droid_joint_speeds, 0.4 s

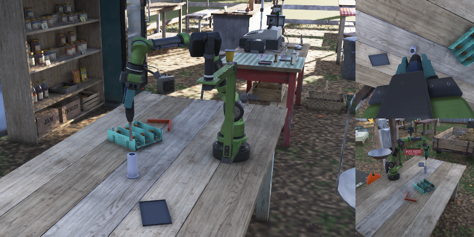R joints -16 20 42 77 -46 90 -2, 343 333 303, 20 12 -97, 53 -85 1, 37. Camera -346 1702 771, 32 -89 -33, -94 -34 1

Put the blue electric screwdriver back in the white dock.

[-0.04, 0.06, 0.08, 0.13, -0.03, -0.17, 0.31, 0.71]
